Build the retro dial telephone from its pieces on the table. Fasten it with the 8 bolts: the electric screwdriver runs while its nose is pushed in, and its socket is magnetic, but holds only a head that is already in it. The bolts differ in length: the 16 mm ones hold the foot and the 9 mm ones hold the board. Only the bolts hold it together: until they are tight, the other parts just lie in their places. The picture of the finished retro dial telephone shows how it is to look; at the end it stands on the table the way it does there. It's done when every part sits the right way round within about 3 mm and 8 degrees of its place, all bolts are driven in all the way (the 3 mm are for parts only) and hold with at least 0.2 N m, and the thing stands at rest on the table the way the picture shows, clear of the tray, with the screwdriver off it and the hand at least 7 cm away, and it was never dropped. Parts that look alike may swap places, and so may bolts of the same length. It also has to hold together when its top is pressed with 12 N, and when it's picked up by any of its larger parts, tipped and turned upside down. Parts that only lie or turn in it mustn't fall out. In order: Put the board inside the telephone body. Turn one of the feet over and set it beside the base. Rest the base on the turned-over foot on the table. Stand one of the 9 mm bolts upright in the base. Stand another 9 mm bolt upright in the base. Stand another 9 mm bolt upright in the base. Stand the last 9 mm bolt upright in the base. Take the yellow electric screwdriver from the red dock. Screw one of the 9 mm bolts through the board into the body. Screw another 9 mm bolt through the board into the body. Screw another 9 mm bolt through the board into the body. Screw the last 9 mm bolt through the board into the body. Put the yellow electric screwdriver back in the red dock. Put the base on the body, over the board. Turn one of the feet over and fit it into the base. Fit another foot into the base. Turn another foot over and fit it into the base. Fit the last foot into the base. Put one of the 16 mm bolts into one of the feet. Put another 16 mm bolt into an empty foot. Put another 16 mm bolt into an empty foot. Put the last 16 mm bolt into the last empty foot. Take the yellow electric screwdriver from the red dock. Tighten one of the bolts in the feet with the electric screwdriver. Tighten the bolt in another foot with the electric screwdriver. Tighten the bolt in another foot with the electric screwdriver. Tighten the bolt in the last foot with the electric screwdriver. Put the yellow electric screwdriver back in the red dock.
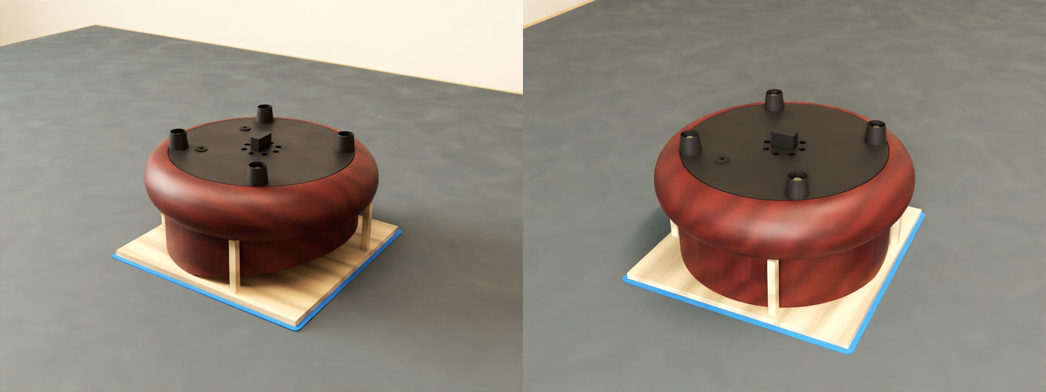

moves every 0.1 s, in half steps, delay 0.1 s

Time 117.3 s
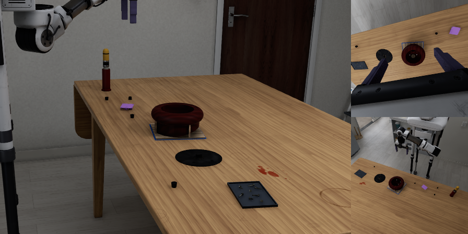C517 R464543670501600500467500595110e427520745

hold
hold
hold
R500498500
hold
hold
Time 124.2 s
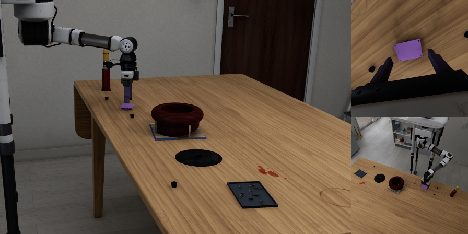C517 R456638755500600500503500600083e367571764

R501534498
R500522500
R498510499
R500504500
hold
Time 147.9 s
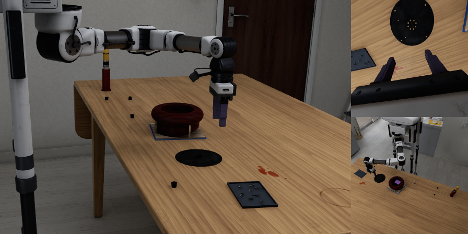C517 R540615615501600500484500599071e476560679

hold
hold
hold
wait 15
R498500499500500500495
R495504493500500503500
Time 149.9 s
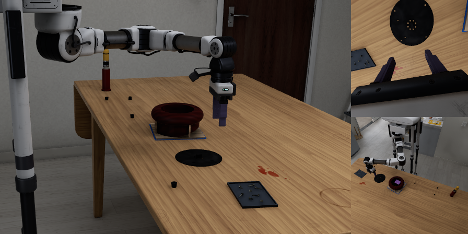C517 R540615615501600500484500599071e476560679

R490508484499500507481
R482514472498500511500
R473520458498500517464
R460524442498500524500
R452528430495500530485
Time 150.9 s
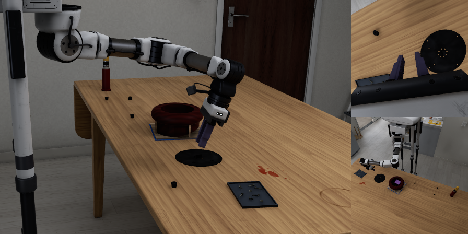C517 R522627586461592494484499599026e491572660

R447532420494500534500
R451530426495500533500
R455526432495500530500
R463524445496500523500
R473526461497498516500
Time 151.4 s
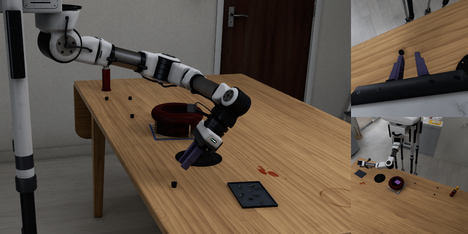C517 R509635566436576490484499599026e497583645

R486526480
R494522492
R500512497500500500500
hold
hold
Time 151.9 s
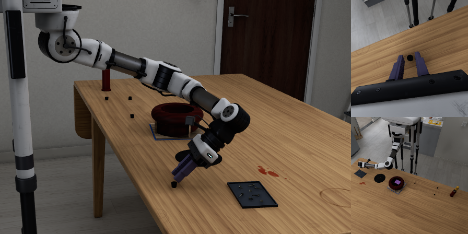C517 R506640561432572489484499599026e497586643

hold
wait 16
R500504500
R499508502
R497514500
R497516500
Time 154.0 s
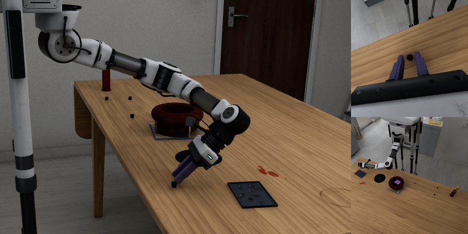C517 R506641562432573489483499599026e496587643

R497516500
R498516499
R498512499
hold
hold
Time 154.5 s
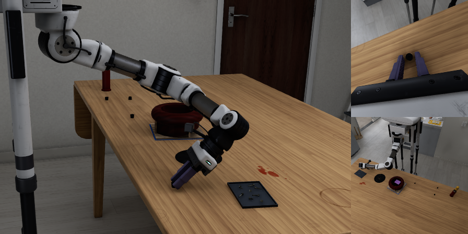C517 R505645561432573489484499599026e496589642

R500500500500500500484
hold
hold
hold
hold
hold
hold
R500500500500500500495
R500500500500500500504
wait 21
R500498500498500496500
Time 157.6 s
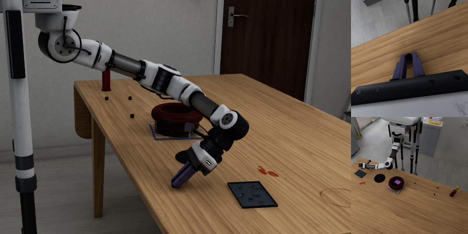C517 R505645561432573489484499599015e496589642

R500496500501500490500
R502496501503500481500
R503496500505500473500
R503496500506500466500
R503496500506500463500
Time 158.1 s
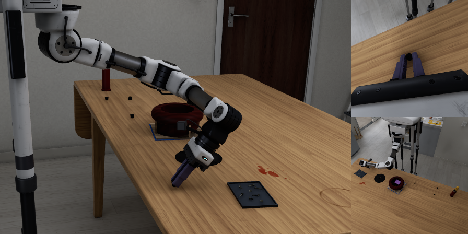C517 R506644561448585492484499599015e496584646

R503498500504500461500
R501500498504500461500e498480517
R500500500506500463500
R502498501506500463500
R502498501506500463500
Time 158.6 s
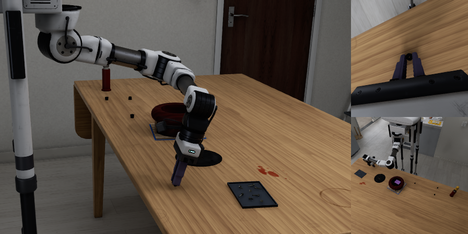C517 R506643561480598496484500599015e496577651

R501500498506500463500
R501500498506500463500
R500502500506500463500e507486492
R502500501506500463500
R500500500506500463500
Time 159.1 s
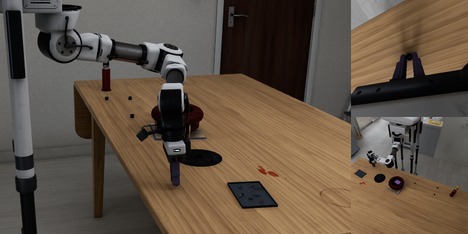C517 R506643561514599502484500599015e498572650

R500502500507500461500
R500502500507500461500
R500502500504500461500e513502469
R499504502506500463500
R499504502506500466500
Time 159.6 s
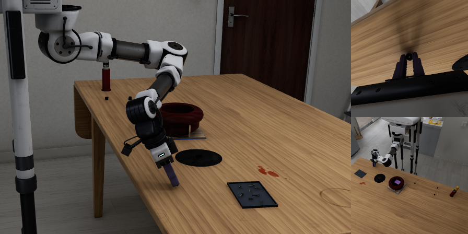C517 R506644561548588507484501599015e502571642

R500504500506500468500e518490449
R500504500504500477500e516482453
R500502500502500486515e512480465
R500502500501500493509
R500500500
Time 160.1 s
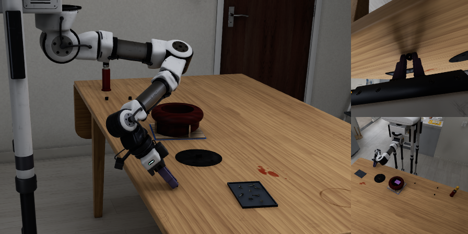C517 R506645561563577510484501599015e505568632

hold
hold
hold
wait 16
R500500500500500503500
R500500500499500507500
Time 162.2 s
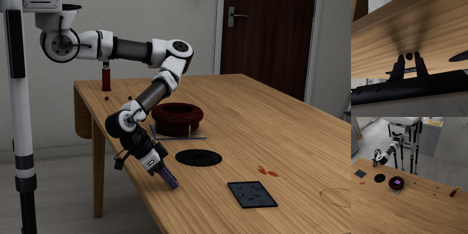C517 R506645561563577510484500599024e505568632

R500498500498500514500
R500498500496500523500
R500498500495500530500
R500498500494500534500
R500496500494502537500
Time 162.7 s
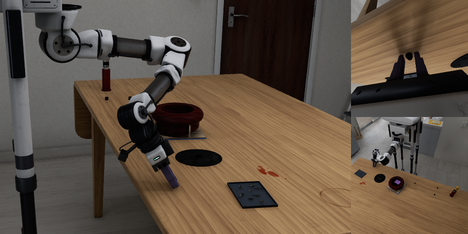C517 R506644561544589507484500599024e503565641

R502496501494502537500
R500498500494500537500
R500498500494500537500
R500498500494500537500e489514522
R500498500494500537500
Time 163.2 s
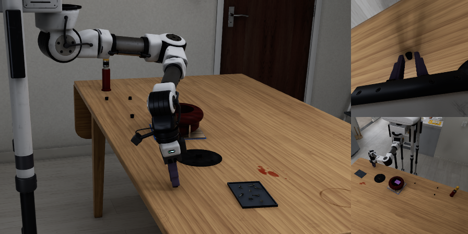C517 R506644561512599502485500599024e499565649

R502498501494500537500
R502496501494500537500
R500500500494500537500
R500500500494500537500
R500500500494500537500
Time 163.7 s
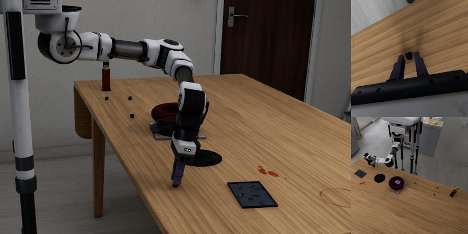C517 R506643562477597496484500599024e498571650

R498500499494502537500
R498500499494502537500
R500500500497500537500
R500500500497500537500
R500500500494500537500
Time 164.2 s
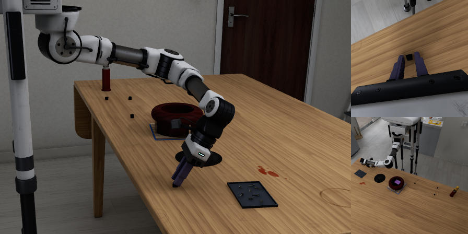C517 R506643562446584492485500599024e498578646

R498500499494500537500
R500500500496500536500
R500502500496500536500
R500502500495500533500
R500502500496502526500
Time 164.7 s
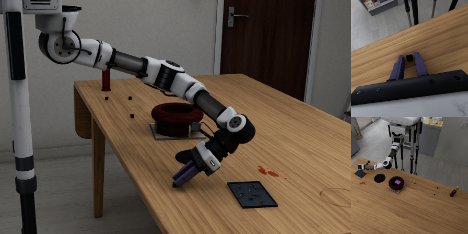C517 R506643561422561488485500599024e499587638

R500502500498502517500
R500500500499500510500
hold
hold
hold
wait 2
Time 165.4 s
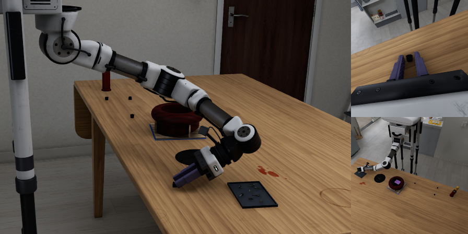C517 R506643561417554488485500599024e499589635

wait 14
R498502499
hold
R500504500
R500504500500500500486
R500504500
hold
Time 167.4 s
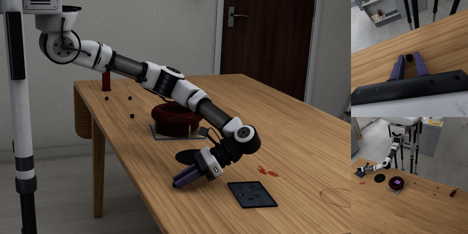C517 R506644561416554488485500599024e499589635

hold
hold
hold
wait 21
R500490500
R502480501e506476502
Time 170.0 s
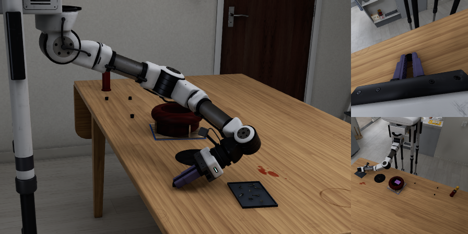C517 R506644561416554488485500599014e499589635

R511474509502500491500e511456512
R521478518503500481500
R533482529504500471500
R541486538505500467500
R545490539504500464500e497448540
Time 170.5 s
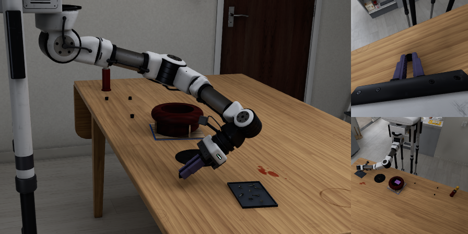C517 R513638567428569490485500599014e500578642

R547492538506500463500
R550492537506500463500
R550494537504500461500
R548496539504500461500
R547498541506500463500
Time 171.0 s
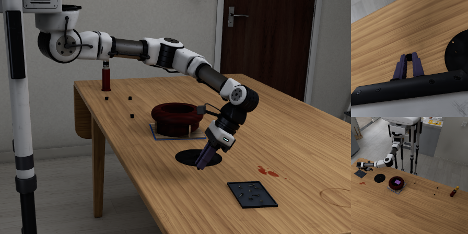C517 R525636578456589493485500599014e498566652

R548500539506500463500
R550502537506500463500
R550502540504500461500
R548502542504500461500
R548502542506500463500
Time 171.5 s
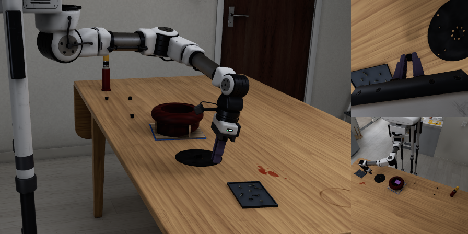C517 R538637589489599498485500599014e493559661

R550502540506500463500
R550504540504500461500
R550504540504500461500
R550504540506500463500
R550508540506500463500
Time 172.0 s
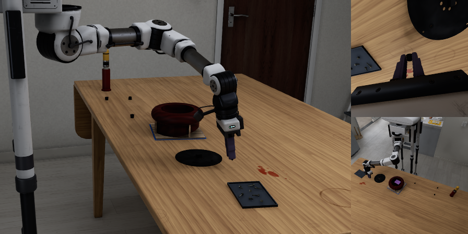C517 R551638599523597503486500599014e487555668

R550510540504500461500
R548512539504500461500
R544512535505500467500e481522518
R537512527504500471500
R524516518503500481500
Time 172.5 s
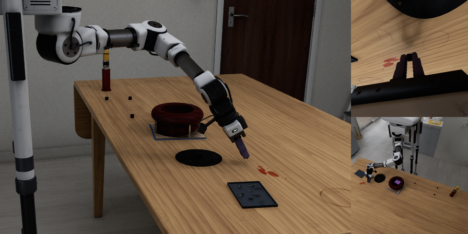C517 R563641609552585507486500599014e483559673

R511518509502500491500
R502516501
hold
hold
R500500500
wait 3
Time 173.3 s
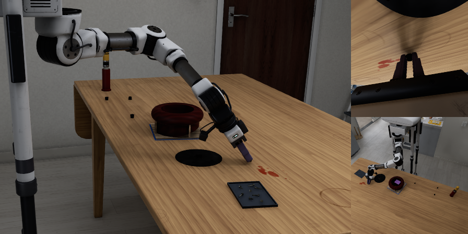C517 R565644610555583508486500599014e483561673

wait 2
R500502500
R500504500
R500508500
R500508500
R500506500
R498504499
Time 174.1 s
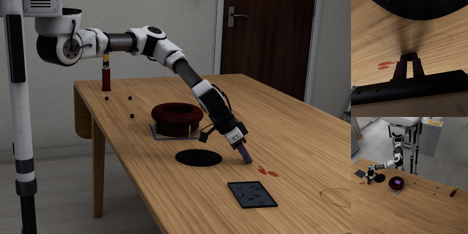C517 R565645610555583508486500599014e483562673

hold
hold
hold
hold
hold
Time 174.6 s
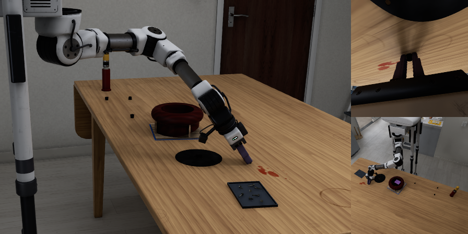C517 R565645610555583508486500599014e483562673

hold
hold
hold
R500500500500500500515
R500500500500500500508
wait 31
R500498500
R501488498
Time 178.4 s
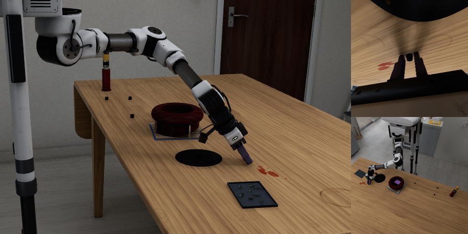C517 R565645610555583508486500599022e483562673

R501472498
R500456500
R500450500
R500458500
R500474500
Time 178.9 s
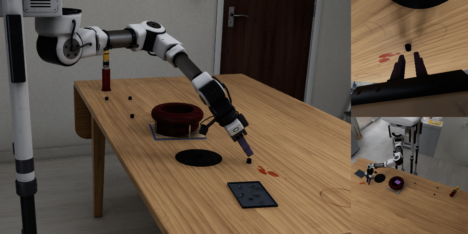C517 R565636610555583508486500599022e482555673

hold
hold
R500500500
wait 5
B501497500
B502492500
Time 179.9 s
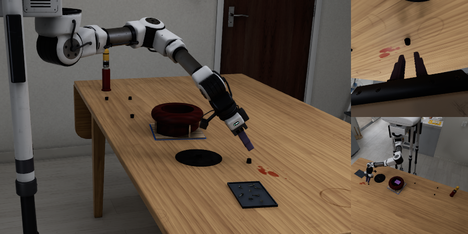C517 R565633610555583508486500599022e482554673

B504485500
B507478500
B509471501
B510466501
B511463501
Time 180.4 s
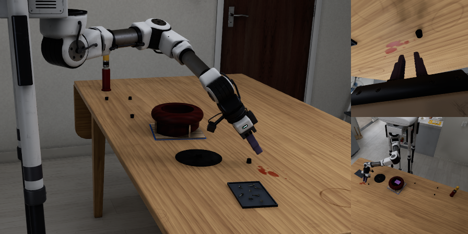C517 R572634599555583508485500599022e490554663

B512461501
B512459501
B512459501
B511460500
B511463500
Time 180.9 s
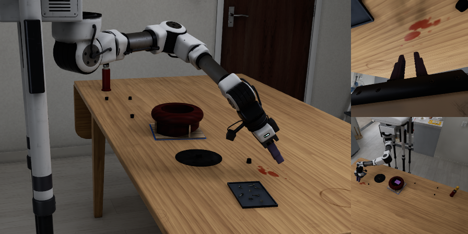C517 R585634582555583509485500599022e502554645

B510467501
B509472501
B507477500
B505483500
B502490500
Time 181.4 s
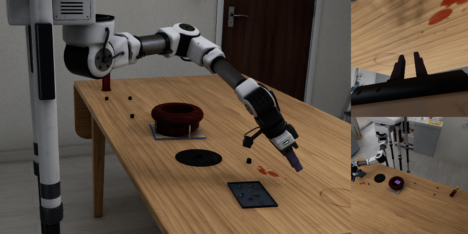C517 R594634570555583509485500599022e511554633

hold
hold
hold
hold
hold
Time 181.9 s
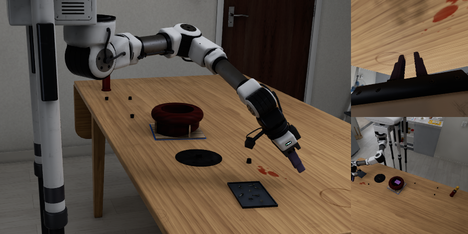C517 R594634569555583509485500599022e511554633

hold
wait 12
R496500502
R488500508499500502500
R476498519498498506500
R460498531498496511500
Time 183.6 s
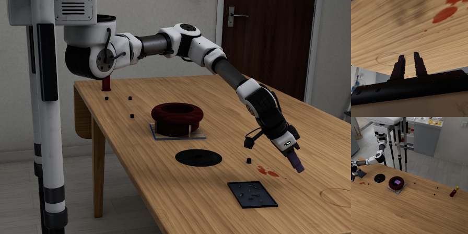C517 R593634570554584508485500599022e509554634

R441498544498496514505
R425498557497496519500
R414498563496494520500
R410498565497494521500
R408500563496494523505
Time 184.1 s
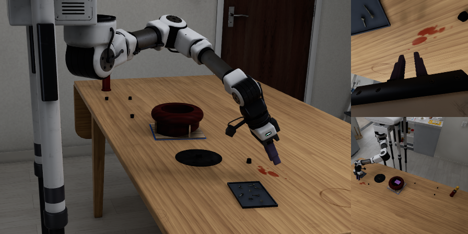C517 R574633584541591508480500598025e494547645

R411500560496494523497e423480537
R411498560496494523500
R411500560496494523500
R412498562494494522500
R412498562494494522500
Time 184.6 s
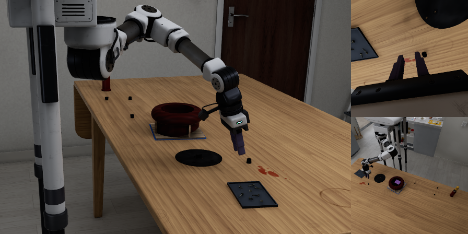C517 R550633600522597506475500597024e473541653

R414496563494494522500
R414496563494494522500
R423500555494494519500
R441510541497496516500
R461518527498498511500
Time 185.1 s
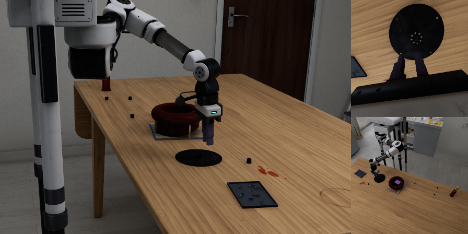C517 R528632615505600501470500595024e454536655

R481524513
R496520502
R501510498
hold
hold
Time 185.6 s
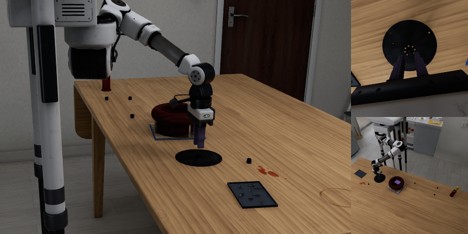C517 R525636617501600501469500595024e453538656

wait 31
R500502500
R499510502
R500522503
R502534501
R502540501
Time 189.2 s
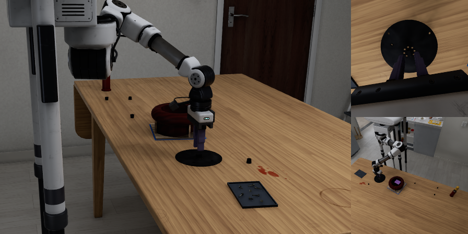C517 R525641618501600501469500595024e454541656

R502534501
R500522500
R500510500
hold
R500500500
